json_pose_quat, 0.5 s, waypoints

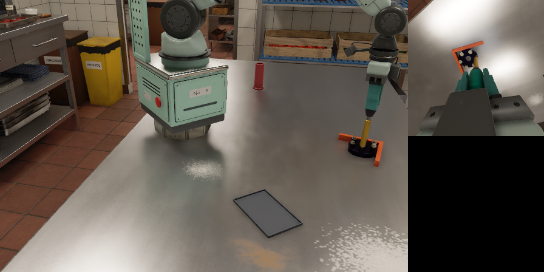R 358 -459 934, 1 -1 -100, -91 -43 -1, 33. Camera -540 -1012 1318, 47 76 -46, 85 -53 0
{"arm": {"position": [0.358, -0.459, 0.934], "rotation": [0.001, 0.844, -0.536, 0.008], "gripper": 0.033}}

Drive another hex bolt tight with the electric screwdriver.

{"arm": {"position": [0.360, -0.459, 0.928], "rotation": [0.001, 0.844, -0.536, 0.001], "gripper": 0.000}}
